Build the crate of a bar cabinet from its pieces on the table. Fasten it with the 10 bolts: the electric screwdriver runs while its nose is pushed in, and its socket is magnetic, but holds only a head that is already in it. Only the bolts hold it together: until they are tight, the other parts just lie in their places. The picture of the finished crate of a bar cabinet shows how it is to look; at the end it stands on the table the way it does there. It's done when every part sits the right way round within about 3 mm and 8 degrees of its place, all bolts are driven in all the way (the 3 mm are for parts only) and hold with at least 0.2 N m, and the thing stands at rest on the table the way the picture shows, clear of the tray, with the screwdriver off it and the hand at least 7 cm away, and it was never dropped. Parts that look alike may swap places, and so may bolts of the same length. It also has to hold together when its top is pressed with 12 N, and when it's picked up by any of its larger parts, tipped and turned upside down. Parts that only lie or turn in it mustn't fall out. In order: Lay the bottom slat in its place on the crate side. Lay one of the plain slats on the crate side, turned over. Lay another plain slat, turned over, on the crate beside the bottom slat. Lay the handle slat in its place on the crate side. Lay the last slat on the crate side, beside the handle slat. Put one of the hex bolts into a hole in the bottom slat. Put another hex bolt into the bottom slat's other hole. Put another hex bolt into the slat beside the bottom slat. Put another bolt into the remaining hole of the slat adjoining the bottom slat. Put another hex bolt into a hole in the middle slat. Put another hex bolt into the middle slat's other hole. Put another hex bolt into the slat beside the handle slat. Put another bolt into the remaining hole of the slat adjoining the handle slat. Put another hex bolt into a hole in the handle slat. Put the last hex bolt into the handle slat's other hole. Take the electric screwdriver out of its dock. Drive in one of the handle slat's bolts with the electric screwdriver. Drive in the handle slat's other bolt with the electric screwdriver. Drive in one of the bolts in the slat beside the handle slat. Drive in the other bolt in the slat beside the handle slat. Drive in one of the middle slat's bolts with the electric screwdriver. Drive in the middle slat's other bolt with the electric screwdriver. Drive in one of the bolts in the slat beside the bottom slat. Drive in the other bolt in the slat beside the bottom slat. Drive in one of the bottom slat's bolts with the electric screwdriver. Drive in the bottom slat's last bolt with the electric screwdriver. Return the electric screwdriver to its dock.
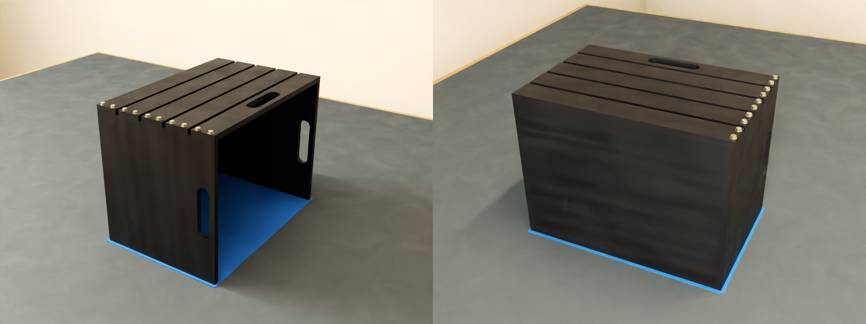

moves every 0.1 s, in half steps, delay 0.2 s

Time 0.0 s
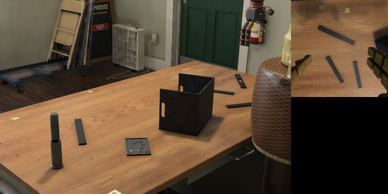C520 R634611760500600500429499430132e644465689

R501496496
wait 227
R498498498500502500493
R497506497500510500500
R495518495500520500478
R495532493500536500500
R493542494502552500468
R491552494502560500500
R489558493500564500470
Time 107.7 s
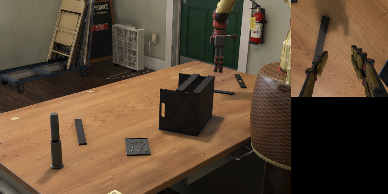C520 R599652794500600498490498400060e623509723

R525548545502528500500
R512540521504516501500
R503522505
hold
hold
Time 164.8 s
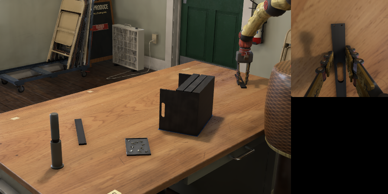C520 R646687848500600500400500505030e658562759

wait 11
R501494496
R503480497
R501462496502498500500
R485442478502486500500
R464434453500470500500
R447430436498458498500
R438430428498454500500
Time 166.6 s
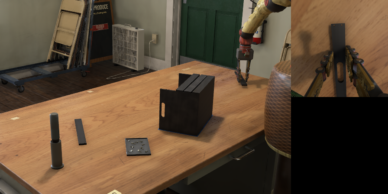C520 R646681846499600501400499501030e658554757

R437434426498452500500
R439438426498452500500
R439440426498450500500
R436438430498450500500
R437436428498452500500
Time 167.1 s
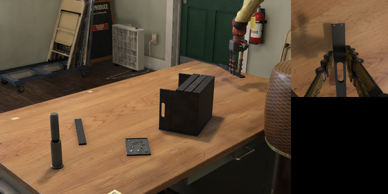C520 R630664829500600501408501461030e650530746

R439434426498452500500
R441436425498452500500
R443440425498452500500
R443438427498452500500
R443434427498450502500
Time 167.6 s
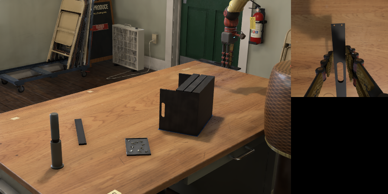C520 R614648810500600502434501425030e642512733

R439432424498450500500
R437434424498452500500
R434440423498452500500
R434446423498450500500e478476452
R432462421498450500500
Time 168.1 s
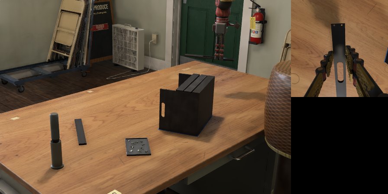C520 R598632791500600501472501404030e637497717

R431476416498450500500
R431490414498450500500
R434500413498452500500
R435504417498452502500
R434502421498452502500
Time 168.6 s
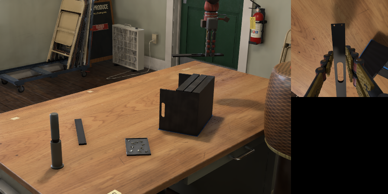C520 R580624770501600501518501402030e632490704

R432500419498452502500
R431500416500452502500
R431504414500452502500
R434508413500452500500
R433506415498452500500
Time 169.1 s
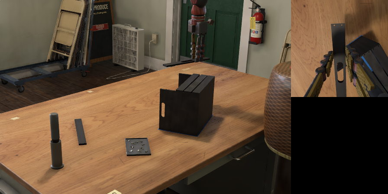C520 R562626748500600501558500419030e624490694

R433502417498452502500
R436506422498456502500
R444516430500460502500
R465528455500474502500
R488532483
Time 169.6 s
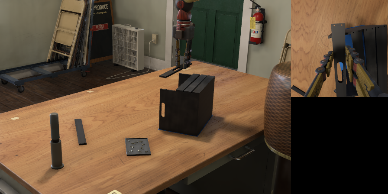C520 R543628726501600501587499451030e614492685

R502522498
hold
R504496501
hold
hold
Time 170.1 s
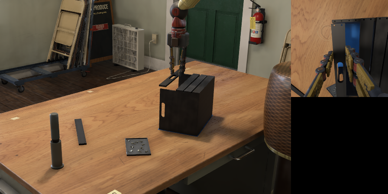C520 R539635720500600500592500461030e610495684

hold
hold
hold
hold
hold
hold
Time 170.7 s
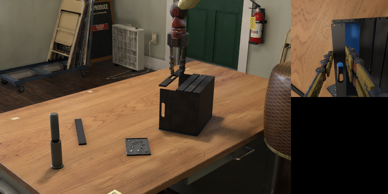C520 R538635720500600501592500461030e610495684

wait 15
R503498503
R508506510
R509514516
R508516512
R505510503
hold
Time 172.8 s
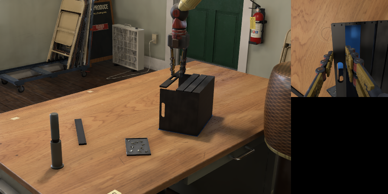C520 R539638722500600500592500461030e609497686

hold
hold
hold
hold
hold
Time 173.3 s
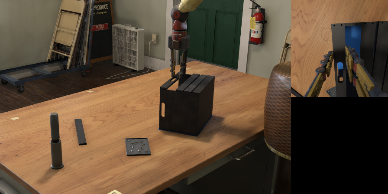C520 R540638722500600501592500461030e609497686

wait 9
R504498499
hold
R504500499
hold
hold
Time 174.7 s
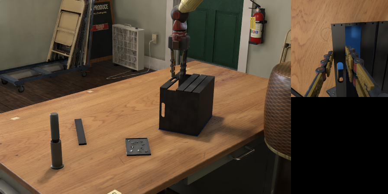C520 R540638722500600500592500461030e609497686

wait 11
R502496498500500500515
R502498498500500500507
hold
hold
hold
hold
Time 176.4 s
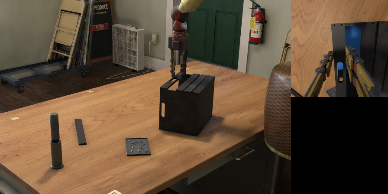C520 R540639722500600500592500461033e608497686

R504494501500500500505
R504484501
R502466500
R502454498
R502454498
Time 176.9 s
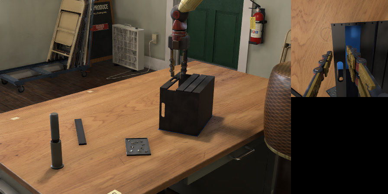C520 R540637722501600500592500461040e609497686

R502468498
R502484500
hold
hold
hold
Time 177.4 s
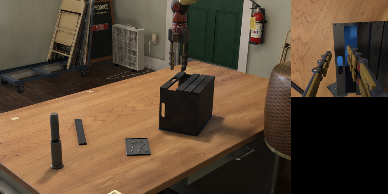C520 R540630722501600501592500461042e612493684

hold
hold
hold
hold
hold
hold
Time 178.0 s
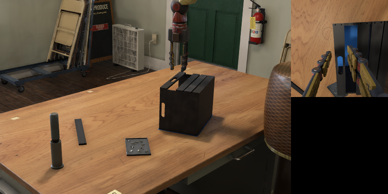C520 R539630722501600500592500461042e612493684

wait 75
B500505500
B500513500
B500522500
B500530500
B500538500
B500545500
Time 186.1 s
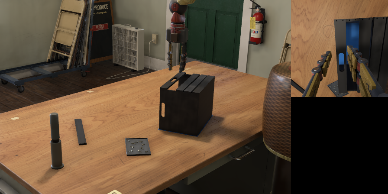C520 R536630719500600500592500461042e608493681

B500551499
B500556499
B500559500
B500561500
B500561500
